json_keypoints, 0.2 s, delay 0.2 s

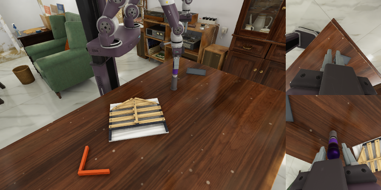R 449 -101 952, 4 1 -100, 21 -98 0, 52. L 449 370 1027, 1 0 -100, 100 10 1, 14. Base. Camera 532 -996 1423, -26 73 -63, 95 30 -5
{"right": {"points": [444.5, -101.8, 1071.6, 441.9, -66.1, 951.6, 457.0, -136.1, 951.8]}, "left": {"points": [447.9, 370.3, 1146.8, 465.8, 371.5, 1026.9, 432.2, 368.3, 1026.7]}, "base": [0.0, 0.0, 0.000]}

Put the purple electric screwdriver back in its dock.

{"right": {"points": [444.8, -101.8, 1152.5, 442.1, -66.2, 1032.4, 457.2, -136.2, 1032.7]}, "left": {"points": [447.4, 370.3, 1147.0, 465.3, 371.7, 1027.2, 431.7, 368.4, 1026.9]}, "base": [0.0, 0.0, 0.001]}
